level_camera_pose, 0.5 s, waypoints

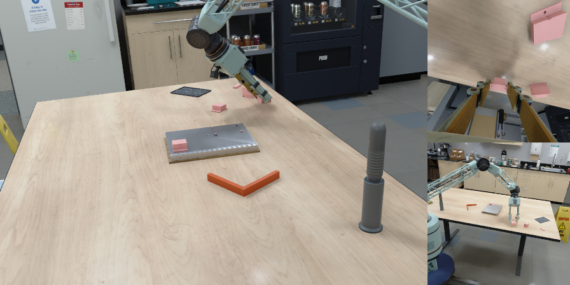R 141 500 1668, 59 76 28, -43 0 90, 52. Base. Camera 550, -2 38 93, 100 6 0
R535625667559576528457500590052 B500500500

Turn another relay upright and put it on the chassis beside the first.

R537623668530594514458501591042
